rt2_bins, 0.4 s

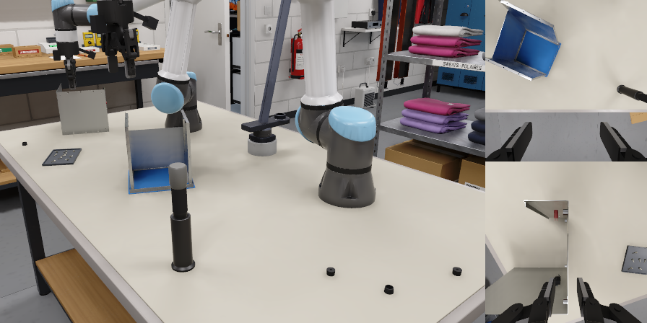R 418 -613 963, 1 0 -100, 39 92 0, 30. L 543 142 1114, 0 0 -100, 0 100 0, 85. Camera 964 1124 1275, -58 -74 -35, -79 62 0

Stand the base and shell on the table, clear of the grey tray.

0 129 129 103 128 128 128 166 128 128 128 128 128 128 0
